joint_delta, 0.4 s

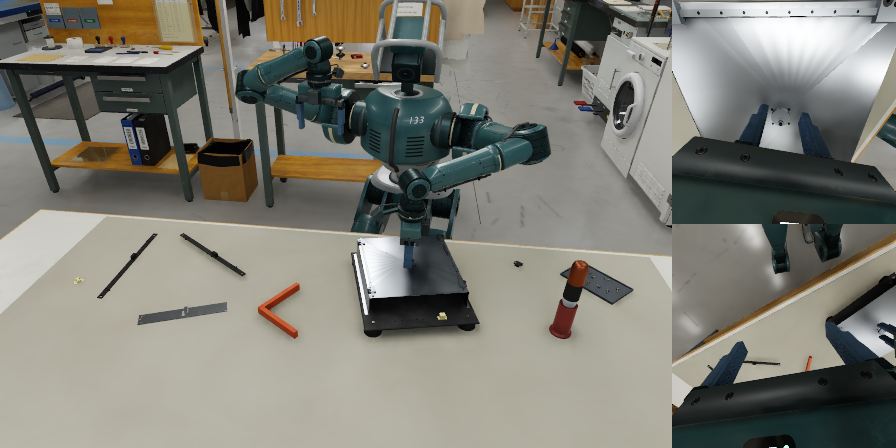R joints 121 42 -72 110 -51 115 -99, 313 -161 334, 0 0 -100, 0 100 0, 110. L joints 112 34 -115 94 -72 77 -22, 490 162 93, 0 -1 -100, -97 -26 0, 44. Torso joints 256. Base. Camera 1473 412 822, -77 -35 -53, -41 91 -2

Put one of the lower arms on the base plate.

L510501508494511516494500 B500500500
